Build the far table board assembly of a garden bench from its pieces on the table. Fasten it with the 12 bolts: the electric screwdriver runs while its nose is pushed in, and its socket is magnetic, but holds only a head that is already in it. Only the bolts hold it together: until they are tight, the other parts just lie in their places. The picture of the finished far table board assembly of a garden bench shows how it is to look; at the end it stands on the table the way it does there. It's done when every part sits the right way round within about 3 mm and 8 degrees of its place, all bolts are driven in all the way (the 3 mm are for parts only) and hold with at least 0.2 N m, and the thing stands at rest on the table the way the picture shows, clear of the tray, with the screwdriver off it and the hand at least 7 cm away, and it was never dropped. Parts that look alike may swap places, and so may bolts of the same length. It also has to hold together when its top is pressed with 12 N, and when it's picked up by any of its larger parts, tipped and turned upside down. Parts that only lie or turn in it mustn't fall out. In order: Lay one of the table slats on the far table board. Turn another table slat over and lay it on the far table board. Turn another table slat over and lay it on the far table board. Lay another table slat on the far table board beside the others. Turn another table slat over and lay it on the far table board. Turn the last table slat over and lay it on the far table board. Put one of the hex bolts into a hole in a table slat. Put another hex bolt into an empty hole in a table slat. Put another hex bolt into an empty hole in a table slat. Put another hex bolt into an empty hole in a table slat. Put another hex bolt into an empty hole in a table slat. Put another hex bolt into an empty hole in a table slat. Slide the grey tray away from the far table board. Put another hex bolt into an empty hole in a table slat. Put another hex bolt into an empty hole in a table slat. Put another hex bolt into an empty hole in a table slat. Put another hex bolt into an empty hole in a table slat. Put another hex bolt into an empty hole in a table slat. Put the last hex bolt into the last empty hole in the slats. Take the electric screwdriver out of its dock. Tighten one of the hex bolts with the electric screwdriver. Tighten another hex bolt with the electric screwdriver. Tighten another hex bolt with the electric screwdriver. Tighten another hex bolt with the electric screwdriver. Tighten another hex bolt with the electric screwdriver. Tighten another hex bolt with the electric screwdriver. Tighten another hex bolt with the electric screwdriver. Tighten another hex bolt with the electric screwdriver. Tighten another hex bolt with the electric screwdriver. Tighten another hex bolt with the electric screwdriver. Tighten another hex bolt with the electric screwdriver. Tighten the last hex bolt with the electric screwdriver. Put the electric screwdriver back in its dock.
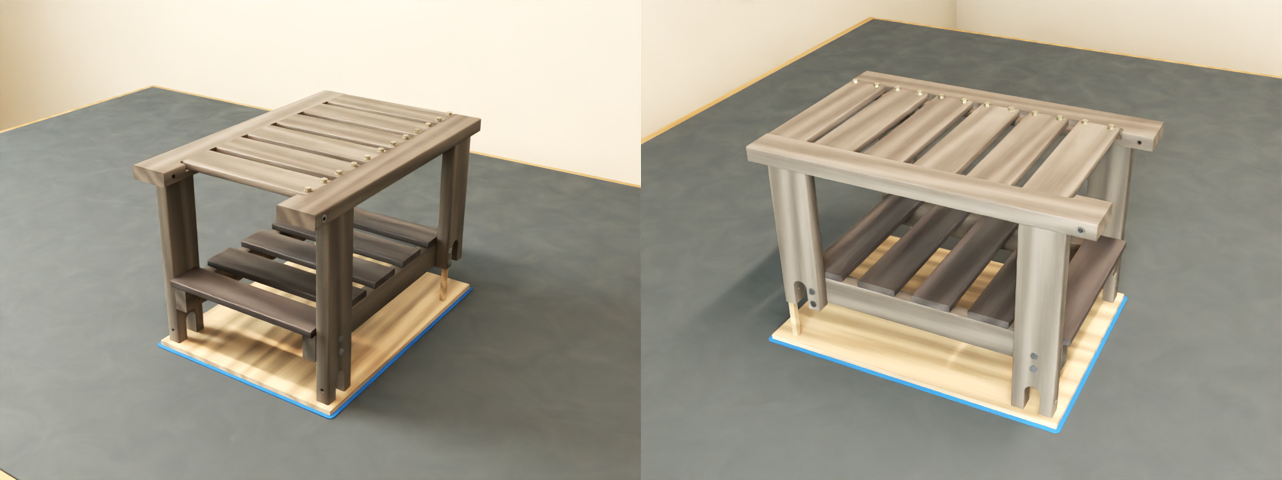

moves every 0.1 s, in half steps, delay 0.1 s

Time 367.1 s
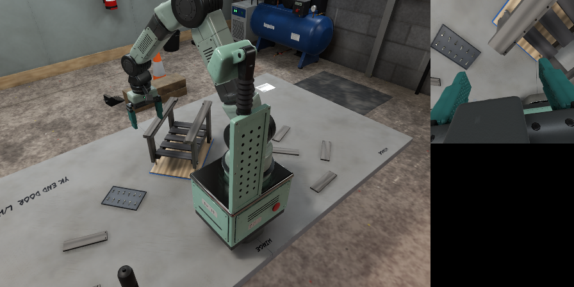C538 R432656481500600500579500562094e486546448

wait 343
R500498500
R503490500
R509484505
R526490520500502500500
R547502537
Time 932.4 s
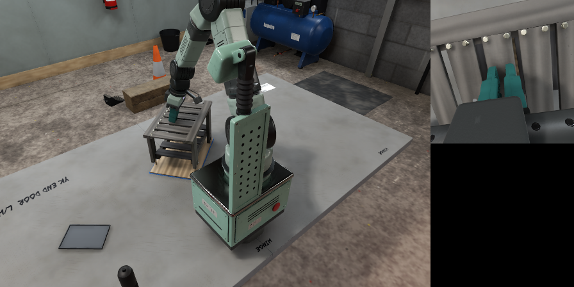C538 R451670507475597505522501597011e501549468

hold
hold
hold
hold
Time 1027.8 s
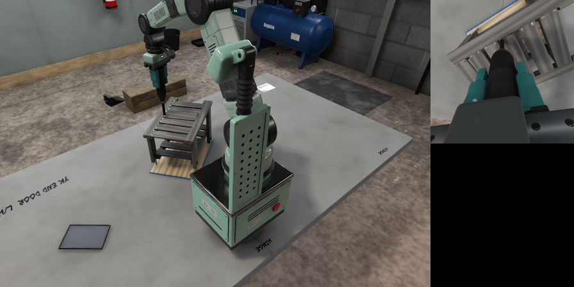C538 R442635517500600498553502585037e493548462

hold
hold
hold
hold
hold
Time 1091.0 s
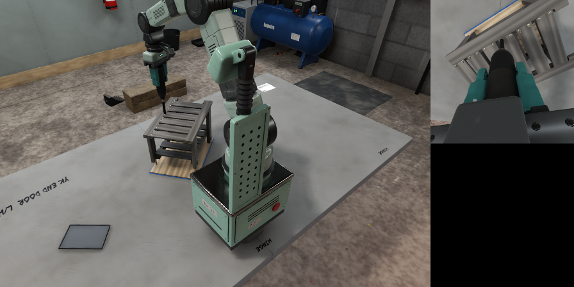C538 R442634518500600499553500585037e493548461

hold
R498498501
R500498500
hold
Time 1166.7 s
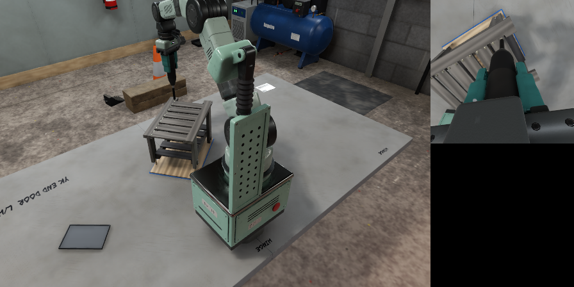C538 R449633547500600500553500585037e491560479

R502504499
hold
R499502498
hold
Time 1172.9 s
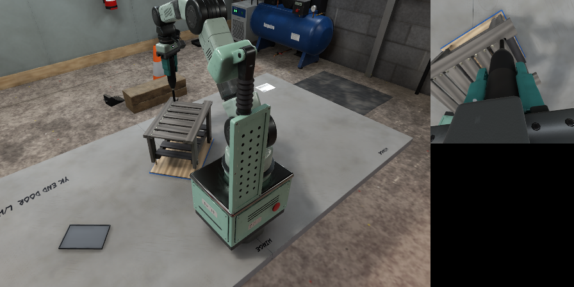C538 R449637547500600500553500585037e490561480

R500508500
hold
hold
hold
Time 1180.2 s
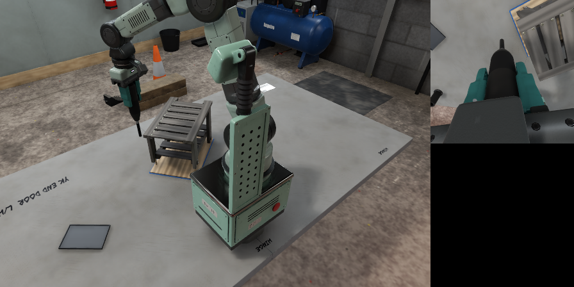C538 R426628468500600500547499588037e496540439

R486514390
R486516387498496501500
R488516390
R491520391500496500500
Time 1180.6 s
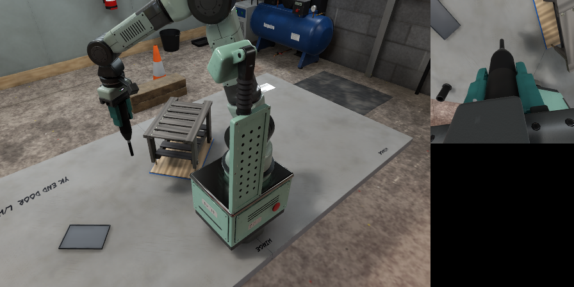C538 R423632444500600501545500589037e496540434

R493524389
R498526390499496498500
R504522391
R506520397498496501500
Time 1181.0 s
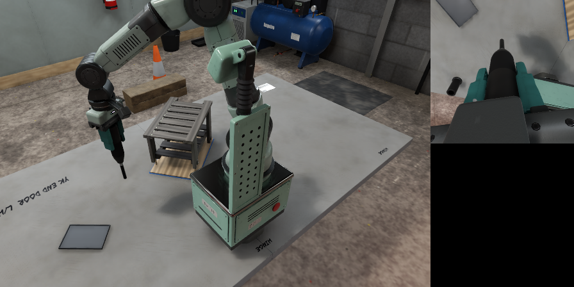C538 R421638421500600501543499590037e492540429

R506520397
R506520394500498500500
R508518393500496500500
R512522395
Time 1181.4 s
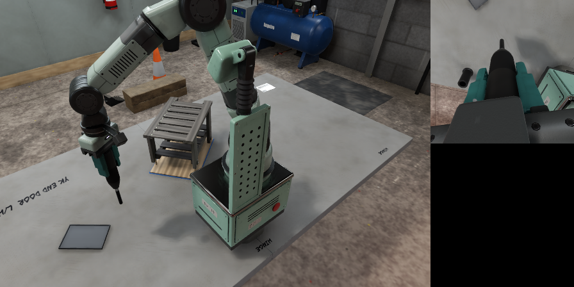C538 R423642399500600501541500591037e488542424

R518522393500496500500
R522522397
R526522396
R530524401498498501500
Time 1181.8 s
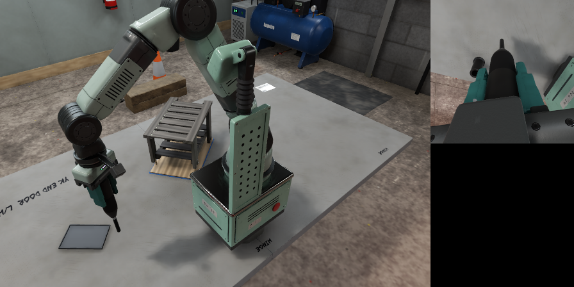C538 R426647377500600501539499592037e482545417

R535528402498496501500
R540530408
R544530413e472524464
R539526427
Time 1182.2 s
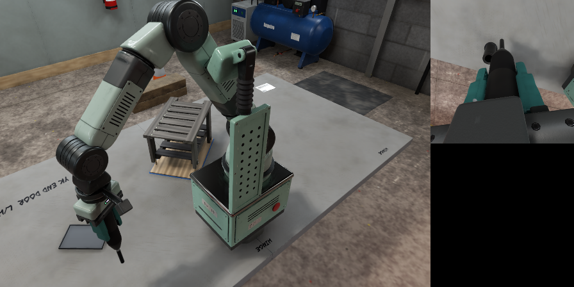C538 R433654357499600501538499593037e477548408

R533522441e476520478
R529518455
R521512471e484514489
R511504484
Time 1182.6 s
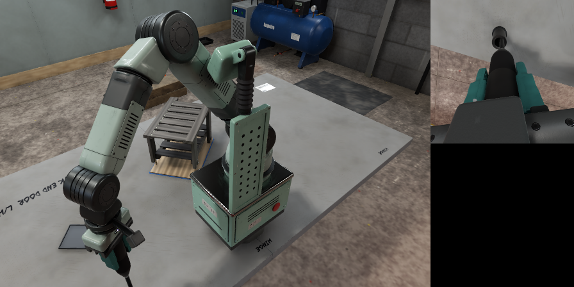C538 R440659344499600501538500593037e472553402

hold
R500498500
hold
hold
R500500500
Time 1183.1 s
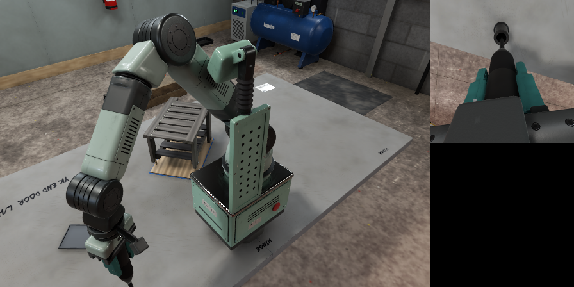C538 R442660342499600500538500593037e471553402

R498506501499498498500
R497514502
R497528502
R499540498
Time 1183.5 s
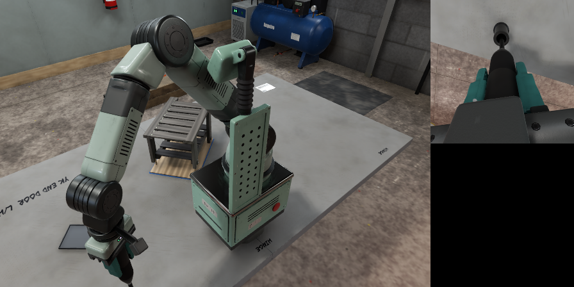C538 R441662342500600500537500593037e470554402

R500554500
R500560500
R500560500
R500552500
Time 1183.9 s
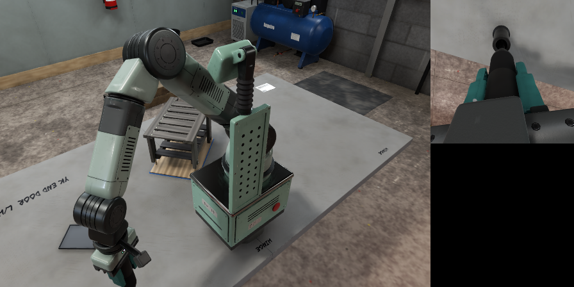C538 R441674342500600500537500593037e466559398

R500542500
R501532502
R500524500
R500518500
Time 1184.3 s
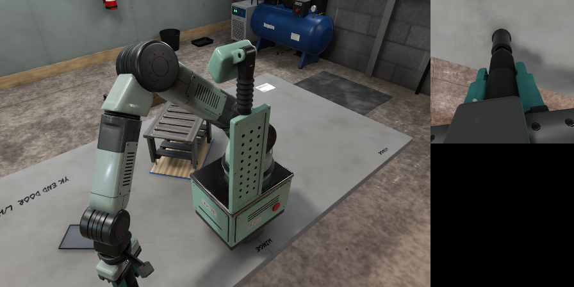C538 R441683342500600500537500593037e462563394

R500512500
R500506500
R500504500
R500504500
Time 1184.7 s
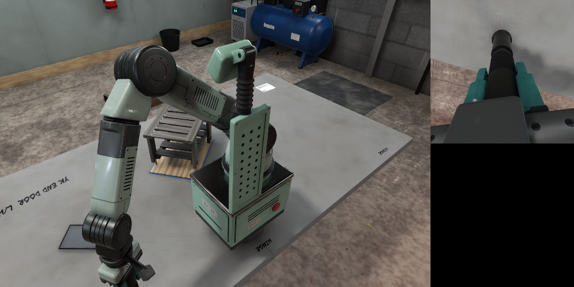C538 R441686342500600500537500593037e461565392

hold
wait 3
Re525492473
hold
hold
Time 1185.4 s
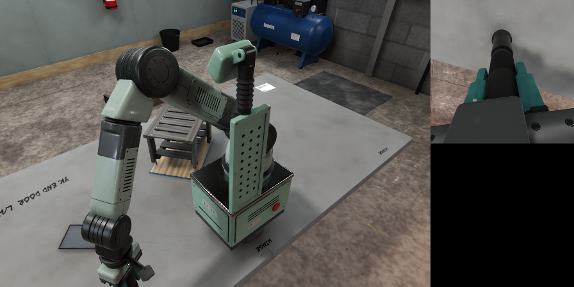C538 R441686342500600500537500593037e463565391

hold
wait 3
R501504502500500500527
hold
hold
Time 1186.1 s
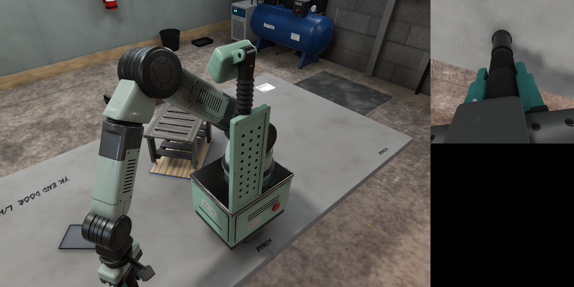C538 R441686342500600500537500593043e464564389

R500502500
hold
hold
R499494498
R500480500
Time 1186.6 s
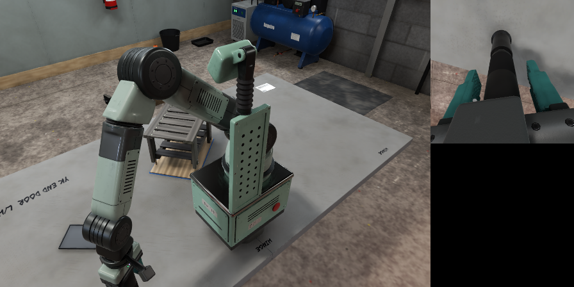C538 R441686342500600500537500593064e464564389

R500462500
R501444502
R501430502
R501418504e523464543
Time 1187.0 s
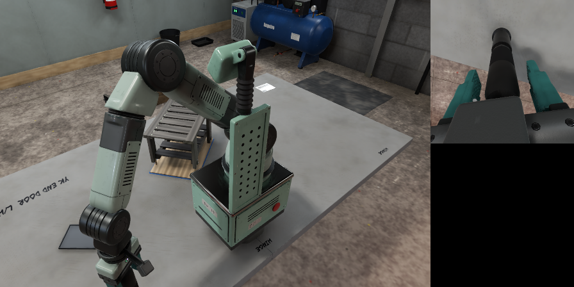C538 R441679342500600500537500593064e467560392

R504416505
R507424509e521470544
R514440512e516476541
R515454516
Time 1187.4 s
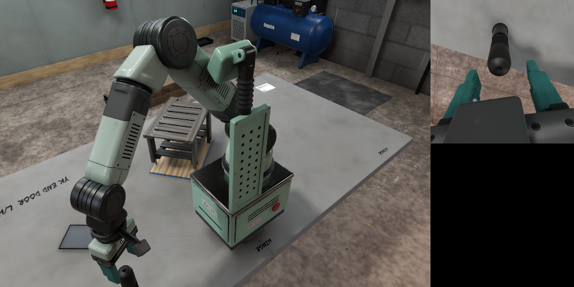C538 R442662343500600500537501593064e472553400

R517466515e517482525
R514480512
R507494509
hold
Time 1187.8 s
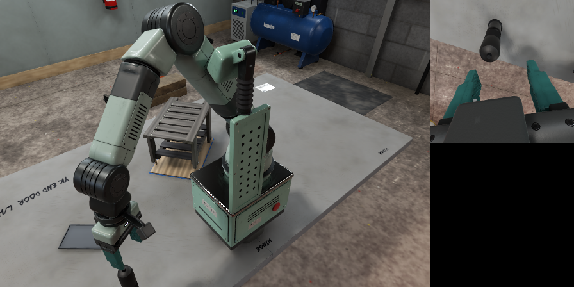C538 R445655346500600500537500593064e476549406

hold
hold
hold
hold
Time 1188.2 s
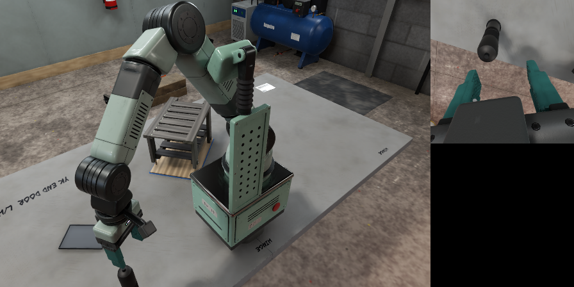C538 R446655347500600500537500593064e476549407

hold
hold
hold
hold
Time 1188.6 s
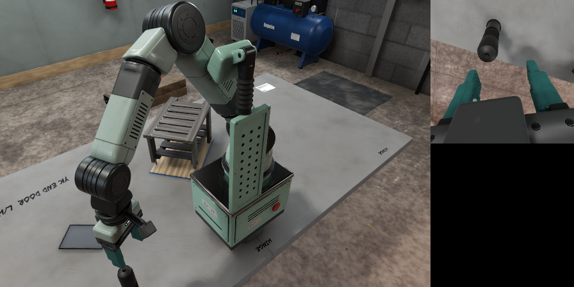C538 R446655347500600500537500593064e476549407

done
